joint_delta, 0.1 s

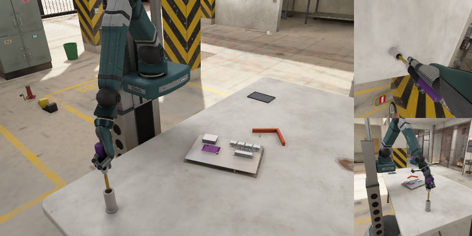R joints 65 34 116 -7 -107, 266 -534 220, -26 -81 -53, 77 16 -62, 0, tips 72 92 79, 22 51 86, 5 44 73. Torso joints 716. Base. Camera 1010 -934 815, -58 66 -48, 77 64 -4

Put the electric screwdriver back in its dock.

R498508497497502500t492504501i500498494m500501493
